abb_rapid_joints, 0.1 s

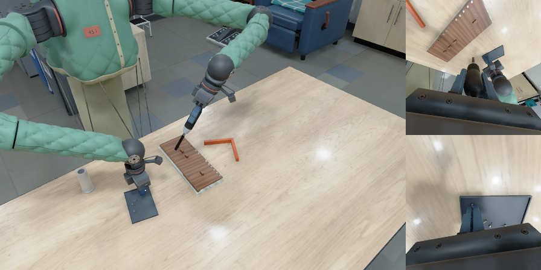R joints 90 42 -122 110 -103 60 -14, 672 -181 775, 0 0 -100, 100 -6 0, 2. L joints 78 45 -82 111 -77 72 93, 693 64 1016, -17 -47 -87, 54 -78 31, 32. Torso joints 716. Base. Camera 1422 -450 1693, -61 46 -65, 62 78 -2
T_ROB_R: MoveAbsJ [89.6,41.8,-121.6,110.3,-103.2,60.0,-14.1], vmax, fine, tool0;
T_ROB_R: g_MoveTo 2.1;
T_ROB_L: MoveAbsJ [78.1,44.8,-81.9,110.6,-77.1,71.8,93.1], vmax, fine, tool0;
T_ROB_L: g_MoveTo 32.4;
Set_torso [715.8];
Set_base [0.0,0.0,0.0];

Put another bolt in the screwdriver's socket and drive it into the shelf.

T_ROB_R: g_MoveTo 0.4;
T_ROB_L: MoveAbsJ [78.1,44.8,-81.8,110.6,-76.9,71.8,93.0], vmax, fine, tool0;
T_ROB_L: g_MoveTo 0.0;
